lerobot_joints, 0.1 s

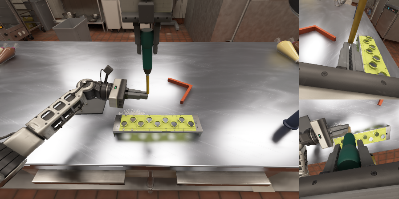R joints 113 5 -93 65 -70 98 -120, 485 7 275, 3 0 -100, 0 -100 0, 34. L joints 38 29 -41 79 -57 63 -80, 485 19 97, -1 -99 -13, -100 0 0, 3. Torso joints 321. Base. Head 0 45. Camera 122 0 437, 71 0 -71, 0 -100 0
{"right_j1.pos": 113.4, "right_j2.pos": 5.5, "right_j3.pos": -93.2, "right_j4.pos": 65.1, "right_j5.pos": -69.7, "right_j6.pos": 98.2, "right_j7.pos": -119.5, "right_grip.pos": 31, "left_j1.pos": 38.2, "left_j2.pos": 28.6, "left_j3.pos": -41.2, "left_j4.pos": 79.4, "left_j5.pos": -57.3, "left_j6.pos": 62.5, "left_j7.pos": -80.1, "left_grip.pos": 3, "t1.pos": 321.1, "forward.pos": 0.0, "left.pos": 0.0, "turn_left.pos": 0.0, "pan.pos": 0.1, "tilt.pos": 44.9}

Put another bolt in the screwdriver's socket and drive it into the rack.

{"right_j1.pos": 113.3, "right_j2.pos": 5.3, "right_j3.pos": -93.1, "right_j4.pos": 64.7, "right_j5.pos": -69.4, "right_j6.pos": 98.2, "right_j7.pos": -119.7, "right_grip.pos": 22, "left_j1.pos": 38.0, "left_j2.pos": 28.5, "left_j3.pos": -41.0, "left_j4.pos": 79.6, "left_j5.pos": -56.9, "left_j6.pos": 62.3, "left_j7.pos": -80.2, "left_grip.pos": 4, "t1.pos": 321.2, "forward.pos": 0.1, "left.pos": 0.0, "turn_left.pos": 0.0, "pan.pos": 0.1, "tilt.pos": 44.9}
